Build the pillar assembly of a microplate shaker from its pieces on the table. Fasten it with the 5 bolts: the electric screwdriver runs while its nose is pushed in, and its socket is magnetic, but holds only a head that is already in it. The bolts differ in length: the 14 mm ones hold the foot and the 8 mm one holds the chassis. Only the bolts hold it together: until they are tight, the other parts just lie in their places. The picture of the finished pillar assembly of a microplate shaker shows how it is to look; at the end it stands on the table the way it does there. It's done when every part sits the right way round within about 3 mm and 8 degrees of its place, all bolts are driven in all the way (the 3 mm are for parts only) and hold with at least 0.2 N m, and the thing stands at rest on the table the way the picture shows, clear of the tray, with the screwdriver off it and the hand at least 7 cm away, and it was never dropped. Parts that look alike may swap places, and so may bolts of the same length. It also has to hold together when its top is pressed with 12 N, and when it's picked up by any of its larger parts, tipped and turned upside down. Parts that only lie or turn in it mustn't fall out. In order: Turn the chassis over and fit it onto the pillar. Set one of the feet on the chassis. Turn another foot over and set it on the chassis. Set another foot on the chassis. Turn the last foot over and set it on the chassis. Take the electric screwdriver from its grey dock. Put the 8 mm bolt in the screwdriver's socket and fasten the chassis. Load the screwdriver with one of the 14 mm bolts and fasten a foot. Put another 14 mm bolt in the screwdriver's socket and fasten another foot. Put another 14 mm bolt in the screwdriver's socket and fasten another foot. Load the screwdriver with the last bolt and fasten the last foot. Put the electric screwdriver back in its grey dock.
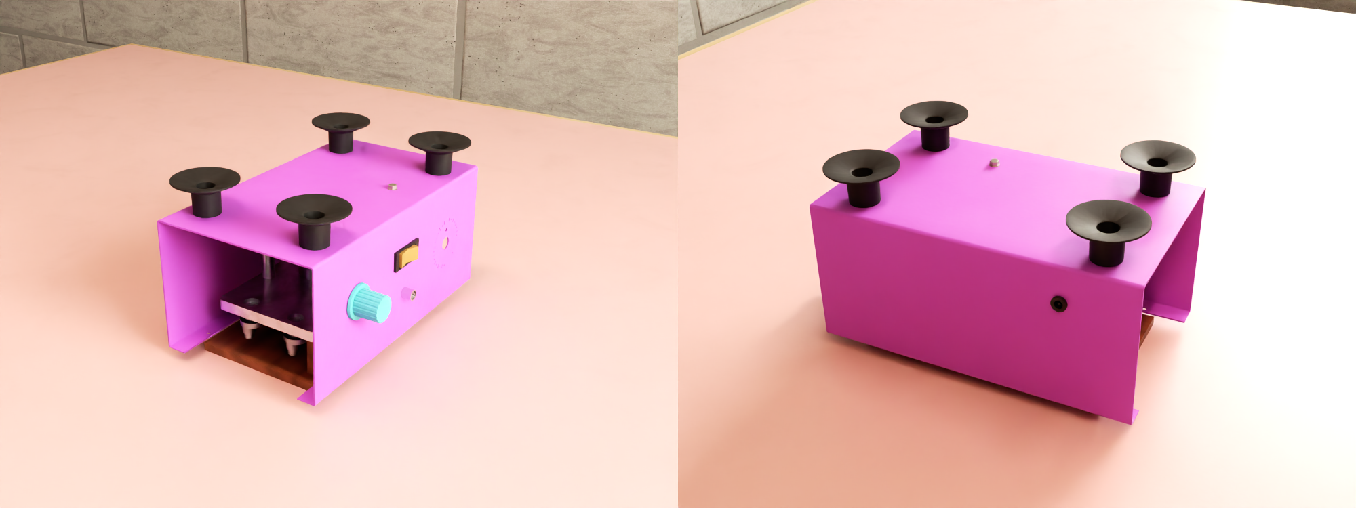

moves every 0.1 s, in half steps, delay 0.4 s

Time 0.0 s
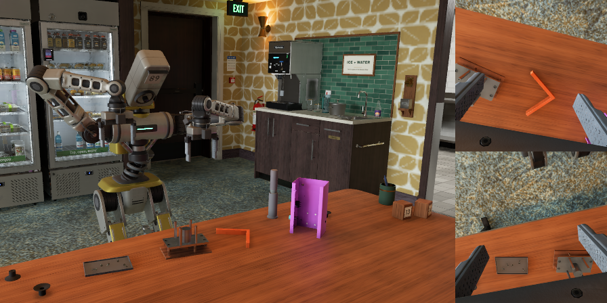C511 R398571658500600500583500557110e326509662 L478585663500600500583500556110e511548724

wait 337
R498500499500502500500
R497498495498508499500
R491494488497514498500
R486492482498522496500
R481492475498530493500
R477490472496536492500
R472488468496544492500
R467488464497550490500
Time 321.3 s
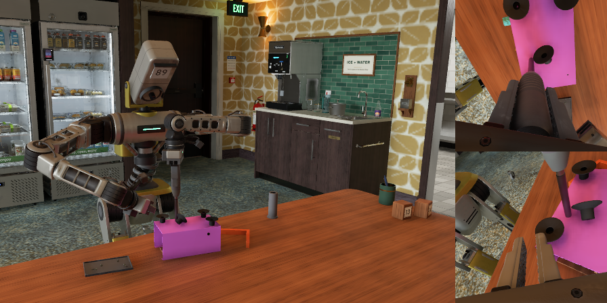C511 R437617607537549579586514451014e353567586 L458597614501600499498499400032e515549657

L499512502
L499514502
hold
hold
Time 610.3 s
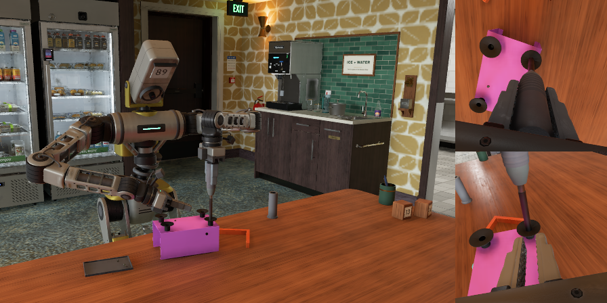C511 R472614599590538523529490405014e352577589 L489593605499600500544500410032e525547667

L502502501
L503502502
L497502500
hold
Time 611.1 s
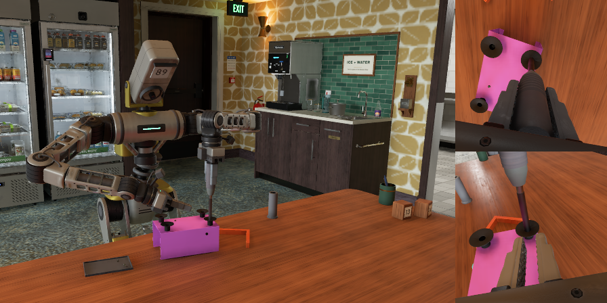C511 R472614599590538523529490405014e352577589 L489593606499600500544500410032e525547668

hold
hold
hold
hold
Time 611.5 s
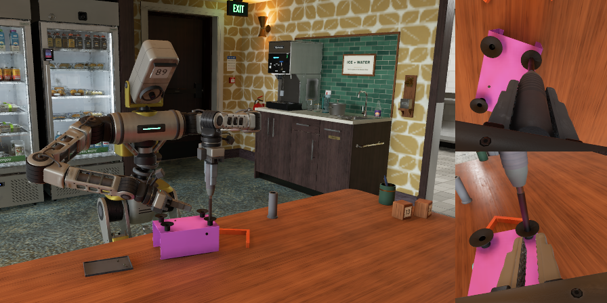C511 R472614599590538523529490405014e352577589 L489593606499600500544500410032e525547667

L500506500
L500508500
hold
L501510498
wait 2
L500510500
hold
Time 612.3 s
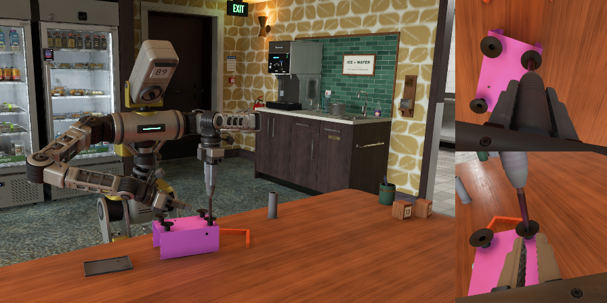C511 R472614599590538523529490405014e352577589 L488594606499600500544500410032e525548667

hold
L501510498
hold
L500510500
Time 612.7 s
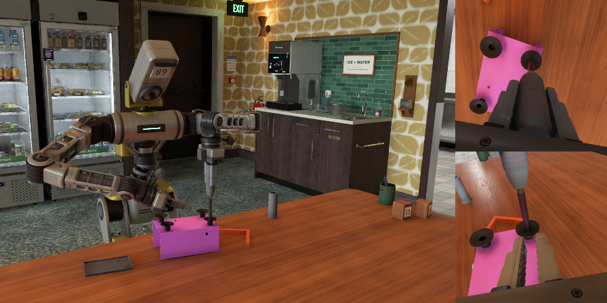C511 R472614599590538523529490405014e352577589 L489594606499600500544500410032e525548667

L500510500
hold
hold
L501510498
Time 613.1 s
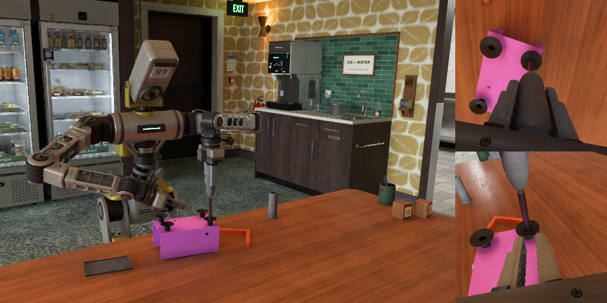C511 R472614599590538523529490405014e352577589 L489594606499600500544501410032e525548667

hold
L500510500
L500510500
hold
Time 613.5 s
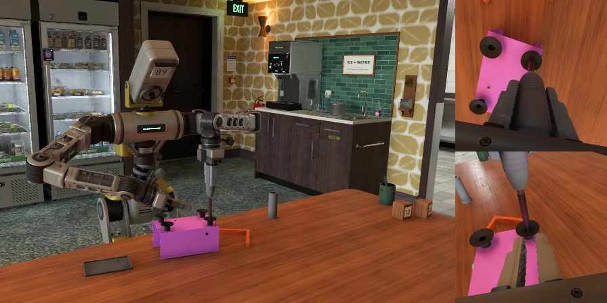C511 R472614599590538523529490405014e352577589 L489594606499600500544500410032e525548667

hold
hold
hold
L500510500
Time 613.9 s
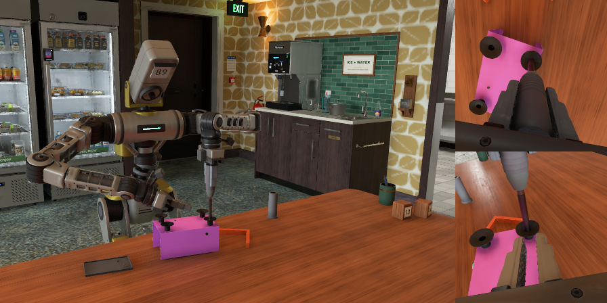C511 R472614599590538523529490405014e352577589 L489595606499600500544500410032e525548667

L500512500
hold
L501510498
hold
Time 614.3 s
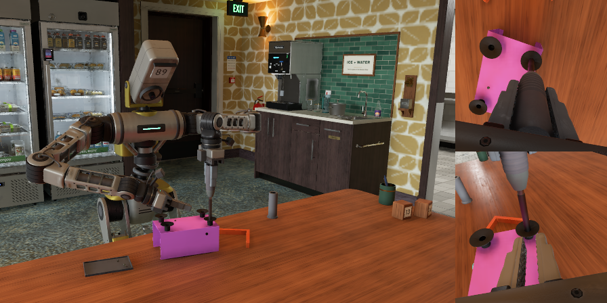C511 R472614599590538523529490405014e352577589 L489595606499600500544500410032e525548667

hold
L500510500
hold
L500512500
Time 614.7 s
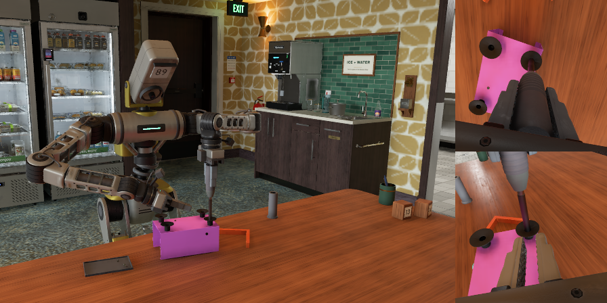C511 R472614599590538523529490405014e352577589 L489595606499600500544500410032e526548667

hold
hold
L501510498
hold
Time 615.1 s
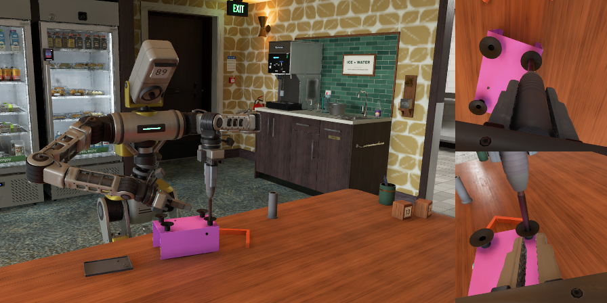C511 R472614599590538523529490405014e352577589 L489595606499600500544500410032e525548667

hold
L500510500
hold
hold
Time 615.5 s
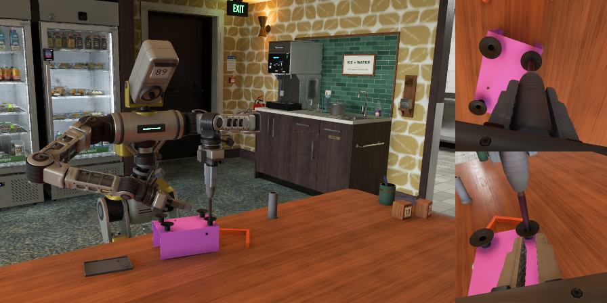C511 R472614599590538523529490405014e352577589 L489595606499600500544500410032e525548667

hold
hold
hold
hold
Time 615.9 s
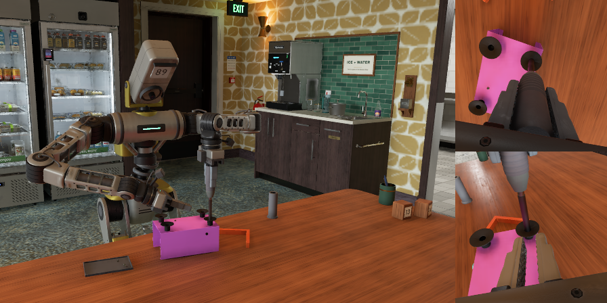C511 R472614599590538523529490405014e352577589 L489595606499600500544500410032e525548667

L500510500
hold
hold
L501512498
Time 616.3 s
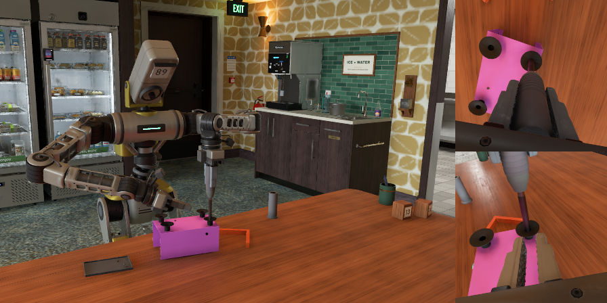C511 R472614599590538523529490405014e352577589 L489595606499600500544500410032e526548667

hold
hold
L500510500
hold
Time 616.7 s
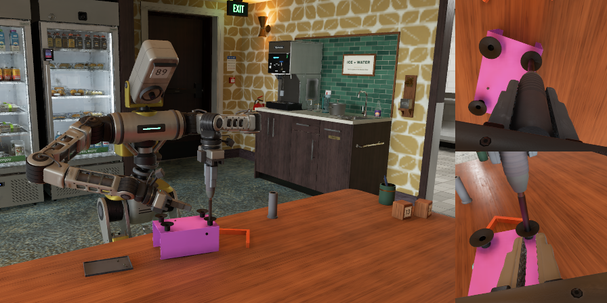C511 R472614599590538523529490405014e352577589 L489595606499600500544500410032e526548667

hold
hold
Le501530498
hold
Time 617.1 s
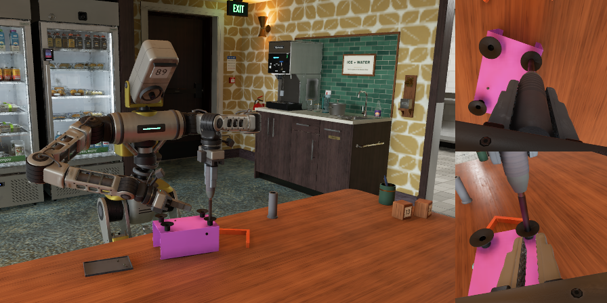C511 R472614599590538523529490405014e352577589 L489595606499600500544501410032e526548667

hold
hold
hold
hold
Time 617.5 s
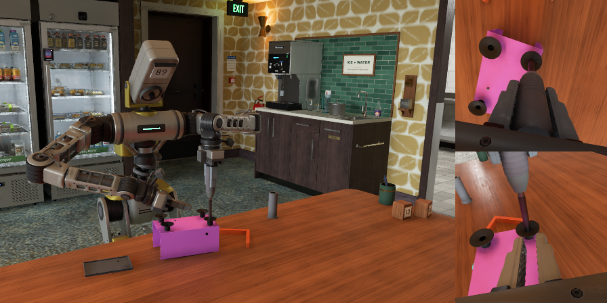C511 R472614599590538523529490405014e352577589 L488595606499600500544500410032e526550667

hold
hold
hold
hold
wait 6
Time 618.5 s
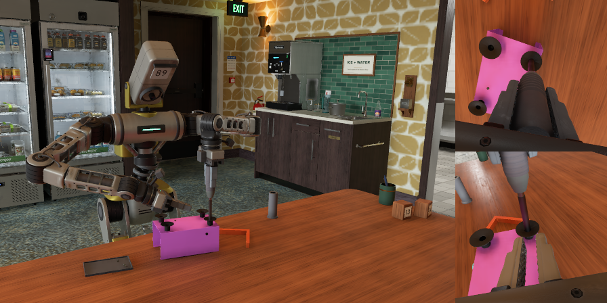C511 R472614599590538523529490405014e352577589 L489595606499600500544500410032e525552667

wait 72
R497500498 L501508498
R477498487503504505500 L501500498
R454496474507510513505 L501490498
R433492463510516520500 L500480500
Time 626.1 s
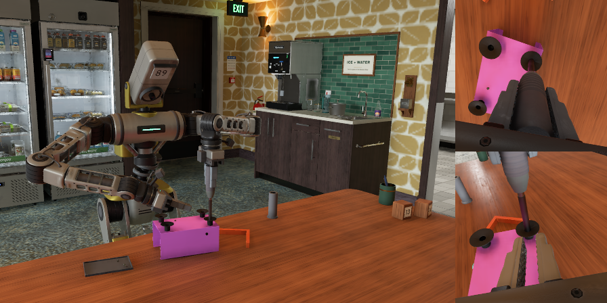C511 R472614599590538523529490405014e352577589 L489595606499600500544500410032e525552667

R422490460512520524500 L500470500
R420492463512522524500 L500462500
R422498467510522526503 L500466500
R428504469512522527500 L497468498e496474499
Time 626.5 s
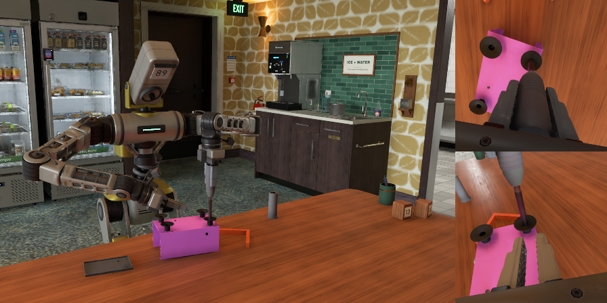C511 R467613596589541521526494404014e348574589 L489594606499600500544501410032e525551667

R431506471512522527500 L492466497499502502500e494464501
R434510474510522526500 L482468494496506502500
R438510475509522525500 L475472490495508503500
R443512478510524523500 L467474484495510506500
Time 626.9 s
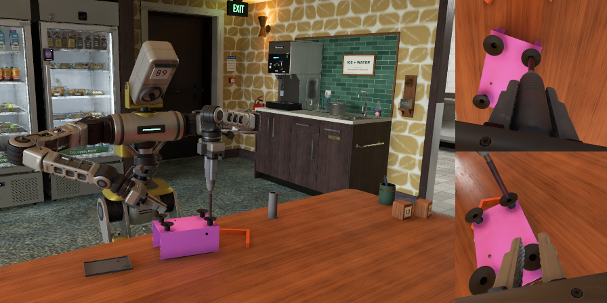C511 R450612588583555511510505401017e335563593 L489588606499600500544500410032e525548667

R448514482510524523506 L464478482495510506500
R453516486509524525500 L459480481492510507500
R457518490509524525497 L459480481492512507500
R461520492509526525500 L459480481492512507500
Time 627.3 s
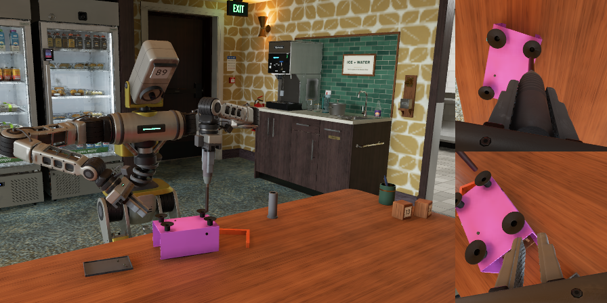C511 R435613583572569503491514401017e328558598 L485582604497600498541499409032e523543666

R464522494510526523500 L459480481493512505500
R468524498510526523500 L459480481493512505500
R472528501510526523500 L460480479492510507500
R475530503510526523500 L460480479492510507500
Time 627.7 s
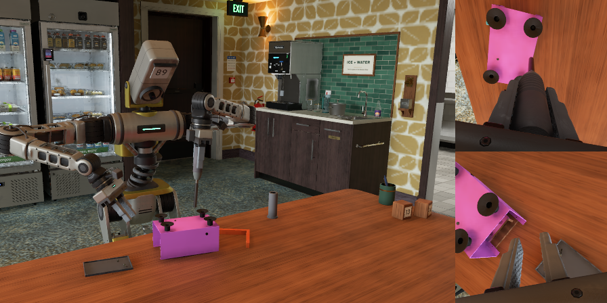C511 R425617579559581496471517406020e324557600 L477577600492599494533497406032e519541662

R476532504510526523505 L459480481492512507500
R478532506508526522500e524494483 L459482481492512507500
R481534508508526522500 L461482482494512508500
R487534510508526522500 L462482483495510506500
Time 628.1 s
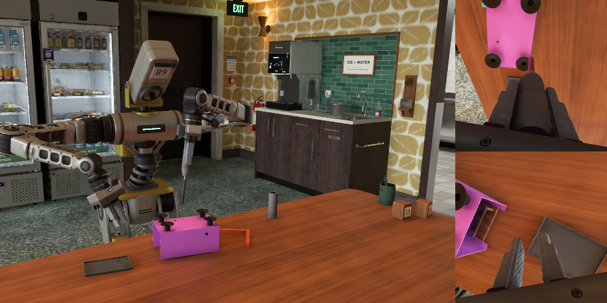C511 R418622579543590493450517415020e326557599 L468573596487599490525493404032e515540659

R487538513508526522500 L464484484493510505500
R490538515510528520500 L465482486493510505500
R494538518510528520503 L470484487493508505500
R499536517508524519500 L474486487496506505500
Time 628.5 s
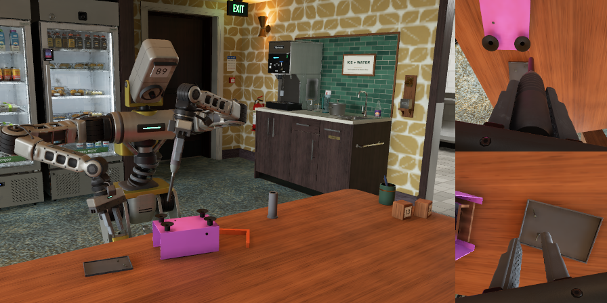C511 R413629580526596492432513428025e330556596 L459569592481597486517489402032e510538655

R501532518508520516496e540506481 L481488488498506503500
R502524514507516511500 L486492492498504503500
R501514508502510507500 L489494494496504502500
R499508504500506503500
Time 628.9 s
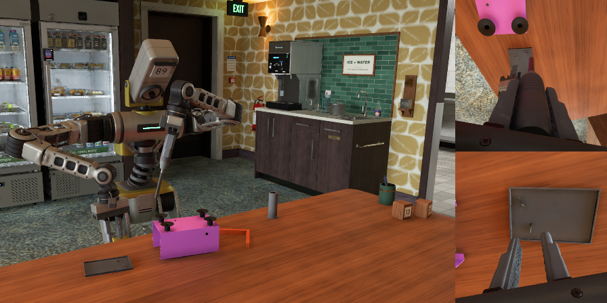C511 R411637583510599495417506444028e338558591 L452566589476596484511486402032e506538652

L497498500500500500500
hold
hold
hold
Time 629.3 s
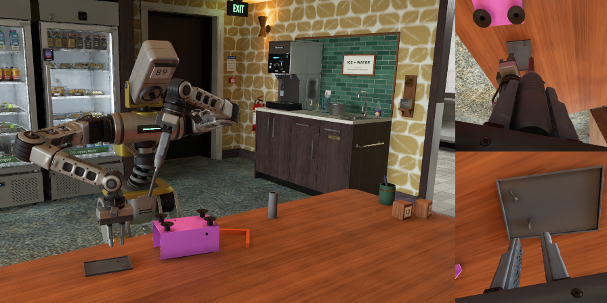C511 R411642586501600499411500455024e344560588 L449565587473595483508484402032e503538651

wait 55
R502506501502500501486
R502528501
R503548502
R502552501
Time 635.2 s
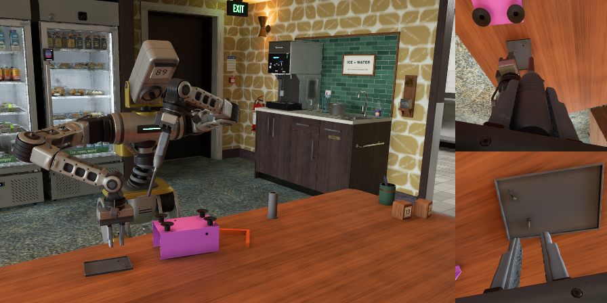C511 R411643586501600499410500456024e344560588 L448565587473595483508484402032e503538651

R502544501
R500532500
R500522500
hold
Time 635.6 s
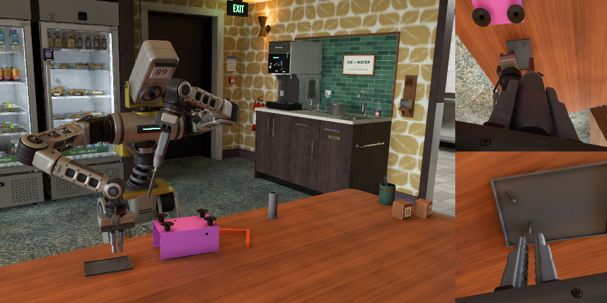C511 R412650587500600500410500456009e346563588 L448565587473595483508484402032e503538651

hold
R500500500500500500491
hold
hold
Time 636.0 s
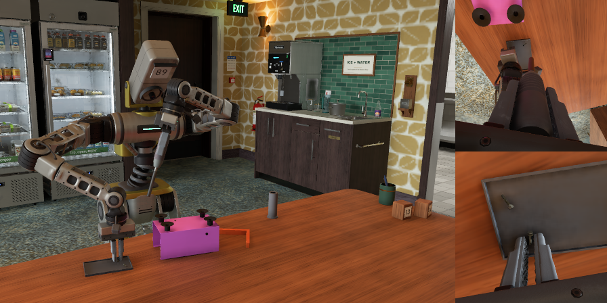C511 R412656587500600500410500456009e349566587 L448565587473595483508484402032e503538651

hold
hold
hold
hold
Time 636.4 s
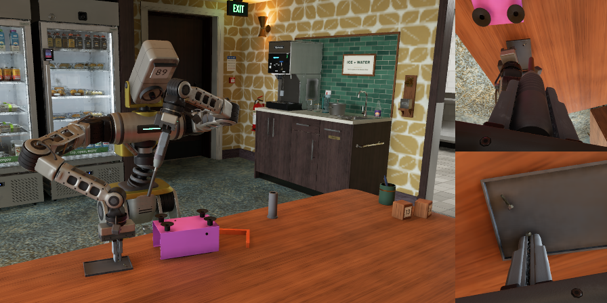C511 R412656586500600500410500456001e349566587 L448565587473595483508484402032e503538651

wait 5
R500492500
R500468500498500499500
R503446500495496496500e483472502
R511444496490488490500
R518450494488482483500
R521460493483478479500 L500496500
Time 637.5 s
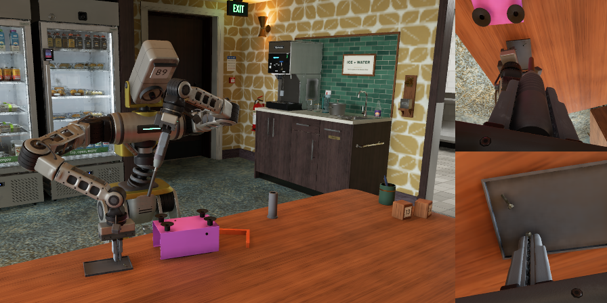C511 R412655586500600500410500456002e348566587 L448565587473595483508484402032e503538651

R522470492482476478500
R520474490482476478500
R521474489482476478500
R522474492482478478500
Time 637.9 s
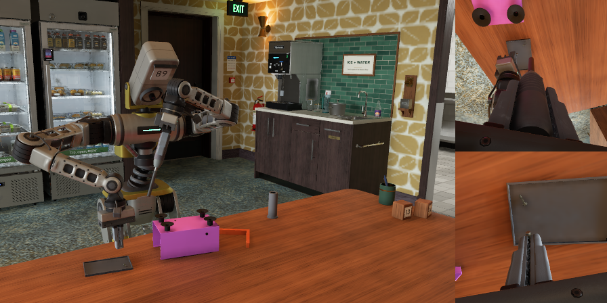C511 R414643585510599492415504447002e343561589 L448565587473595483508484402032e502538651

R521474493483478479500
R519474492483476479500
R522472492482476478500
R522472492483478476500e475494516
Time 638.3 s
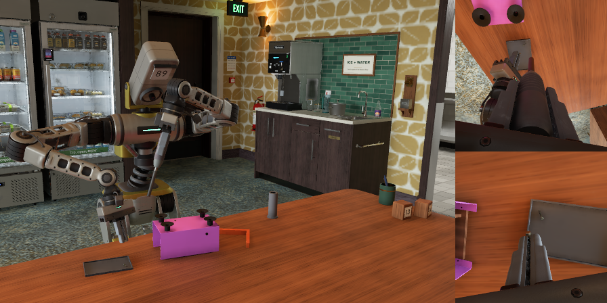C511 R419638583528594482427508432002e337560592 L448565587473595483508484402032e502538651

R521470493483478476500
R521470493482476478500
R519472495482476478500
R519470495482476478500
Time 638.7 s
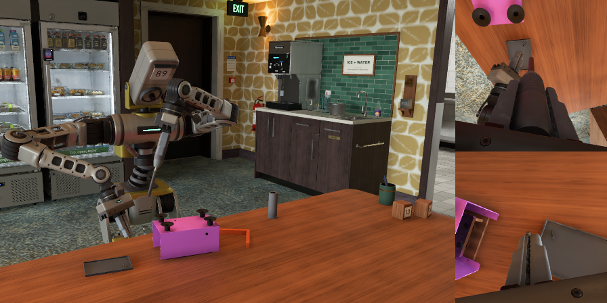C511 R423632582546586476442509419002e331560595 L448565587473595483508484402032e502538651

R519470495482478478500
R519470495482478478500
R519470495482476478500
R520470498482476478500
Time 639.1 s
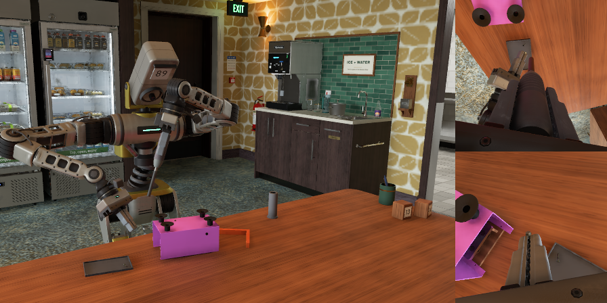C511 R428625580563574475458506409002e326560599 L448565587473595483508484402032e502538651

R521470499483478479500
R520472498483478479500
R518472496482476478500
R515472497483478479500
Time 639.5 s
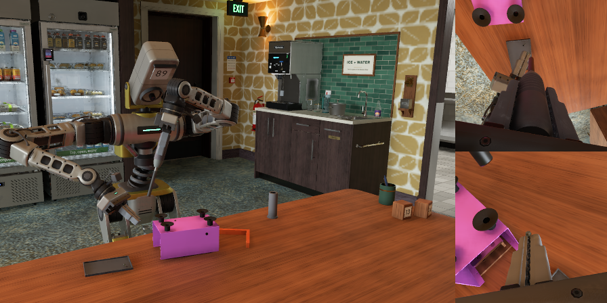C511 R432619579578559479475498403002e323560602 L448565587473595483508484402032e502538651

R514474498486482482500
R511482499490486487500
R507490501493492492500
R503496500497496498500
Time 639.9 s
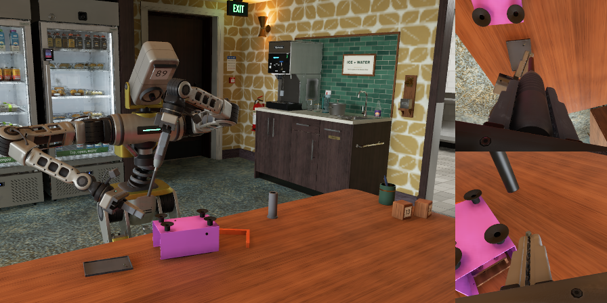C511 R436613579589543486491487401002e323558601 L448565587473595483508484402032e502538651

R500498500
hold
hold
hold
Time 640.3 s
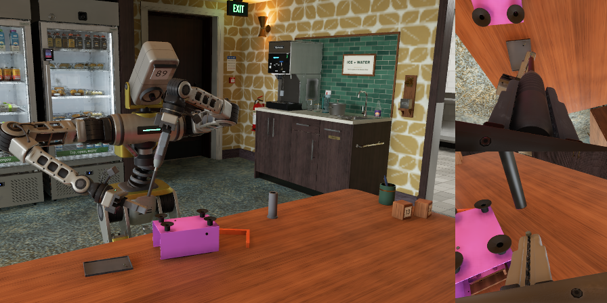C511 R438609579593535491498481402002e326554599 L448565587473595483508484402032e502538651

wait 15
L500502500
L501508498
L501516498
L500522497
L497524495
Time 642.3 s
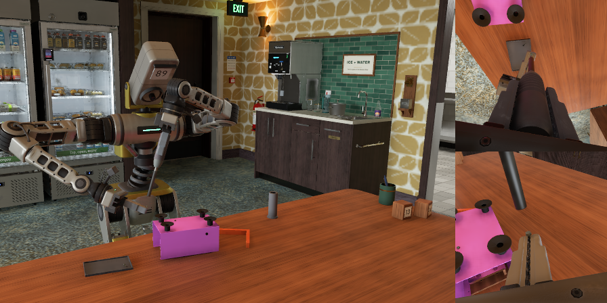C511 R438609579593535492499481402002e326554599 L448565587473595483508484402032e502538651

L495520496
L495514496
L498508499
L500506500
